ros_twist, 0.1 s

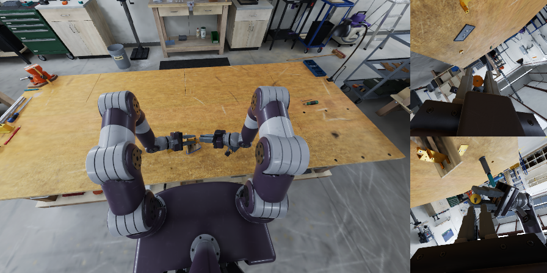R 403 -32 252, 32 89 -31, -88 41 26, 11. L 422 21 221, 31 -85 -42, 73 -6 68, 24. Base. Camera 13 -7 877, 54 -5 -84, -10 -99 0

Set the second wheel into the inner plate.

right_twist: {linear: {x: 0.001, y: 0.014, z: -0.002}, angular: {x: 0.00, y: 0.00, z: 0.00}}
right_gripper: {position: 0.011}
left_twist: {linear: {x: 0.000, y: 0.000, z: 0.000}, angular: {x: 0.00, y: 0.00, z: 0.00}}
left_gripper: {position: 0.019}
cmd_vel: {linear: {x: 0.000, y: 0.000}, angular: {z: 0.00}}
